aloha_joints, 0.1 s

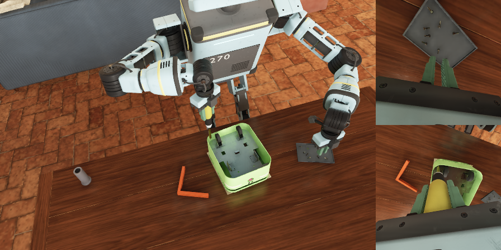R joints 126 49 -92 126 102 -91 48, 381 -187 1040, 0 0 -100, -50 87 0, 36. L joints 82 37 -68 82 66 -89 49, 551 245 819, 0 0 -100, -14 99 0, 14. Torso joints 443. Base. Camera 1095 -323 1862, -64 5 -77, 23 97 -13
[1.427, 0.638, -1.189, 1.436, 1.151, -1.556, 0.862, 0.12, 2.201, 0.848, -1.608, 2.207, 1.785, -1.589, 0.839, 0.32, 0.443, 0.000, 0.000, 0.000]

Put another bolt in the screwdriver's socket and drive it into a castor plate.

[1.436, 0.643, -1.214, 1.438, 1.156, -1.533, 0.904, 0.19, 2.203, 0.850, -1.608, 2.213, 1.780, -1.587, 0.842, 0.23, 0.440, 0.000, 0.000, 0.000]
